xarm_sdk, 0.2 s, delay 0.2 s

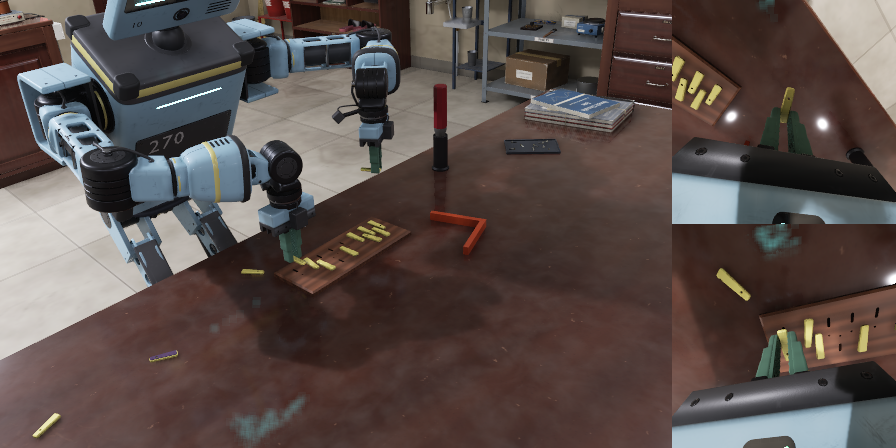R 526 -30 53, 0 0 -100, -4 100 0, 12. L 440 318 102, 0 0 -100, -50 87 0, 12. Base. Camera 1441 -691 731, -66 57 -48, 68 72 -8
right.set_servo_cartesian([526.0, -30.1, 52.6, -179.9, -0.2, -177.9])
right.set_gripper_position(92)
left.set_servo_cartesian([440.1, 318.1, 102.2, -179.9, -0.1, -149.9])
left.set_gripper_position(93)
base.move(0.0, 0.0, 0.0)

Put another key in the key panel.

right.set_servo_cartesian([526.1, -30.1, 36.7, -179.9, -0.1, -177.9])
right.set_gripper_position(1)
left.set_gripper_position(2)
base.move(0.0, -0.1, 0.0)
